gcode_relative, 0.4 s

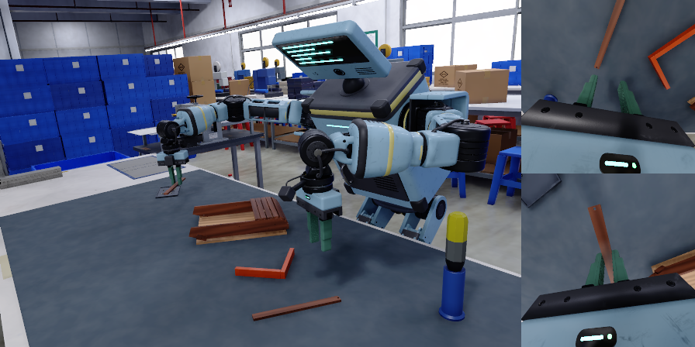R 562 -529 106, -2 1 -100, -71 70 2, 15. L 593 291 139, -1 0 -100, -23 -97 0, 38. Base. Camera 1133 848 513, -56 -79 -27, -80 59 -8

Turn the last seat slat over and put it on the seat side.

T1 G91 G1 X-16.0 Y69.7 Z7.4 A4.3 B0.8 C36.7 S8.2
T2 G91 G1 X61.3 Y-0.6 Z-34.8 A0.0 B0.1 C-7.8 S44.3
